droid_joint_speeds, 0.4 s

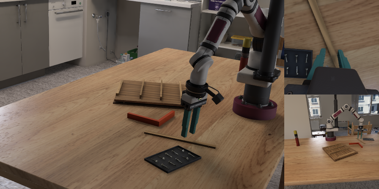R joints -78 47 92 -22 51 89, 112 421 38, 9 -7 -99, -30 -95 4, 30. Camera -309 1556 567, 44 -84 -32, -87 -49 6

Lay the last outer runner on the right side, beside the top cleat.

[-0.04, -0.08, 0.24, 0.35, -0.31, -0.90, 0.62]
